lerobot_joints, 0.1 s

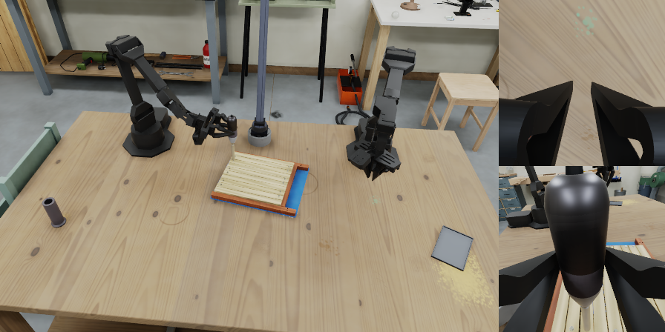R joints 63 -13 146 145 34 25, 184 -87 178, 13 96 -24, 99 -14 0, 36. L joints 15 -8 113 0 74 148, 359 392 151, 2 0 -100, 72 69 1, 17. Camera 1300 84 1005, -74 -7 -66, -10 100 0
{"right_j1.pos": 62.7, "right_j2.pos": -12.5, "right_j3.pos": 146.0, "right_j4.pos": 144.6, "right_j5.pos": 34.1, "right_j6.pos": 25.5, "right_grip.pos": 55, "left_j1.pos": 14.7, "left_j2.pos": -8.3, "left_j3.pos": 113.4, "left_j4.pos": -0.2, "left_j5.pos": 73.9, "left_j6.pos": 148.2, "left_grip.pos": 25}

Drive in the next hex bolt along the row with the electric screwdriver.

{"right_j1.pos": 62.8, "right_j2.pos": -12.5, "right_j3.pos": 146.5, "right_j4.pos": 145.1, "right_j5.pos": 34.4, "right_j6.pos": 25.0, "right_grip.pos": 48, "left_j1.pos": 14.7, "left_j2.pos": -8.3, "left_j3.pos": 113.4, "left_j4.pos": -0.2, "left_j5.pos": 73.9, "left_j6.pos": 148.2, "left_grip.pos": 25}
